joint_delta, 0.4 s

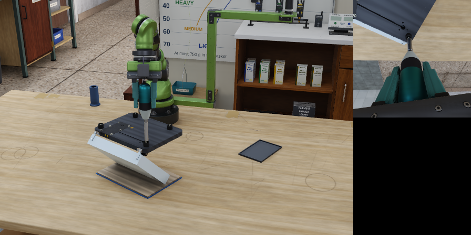R joints -9 44 15 33 -44 104 -29, 578 142 309, 28 7 -96, -23 97 0, 39. Camera 1824 575 840, -88 -24 -40, -26 97 -1

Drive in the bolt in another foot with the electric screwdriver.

R503496501506502498500490
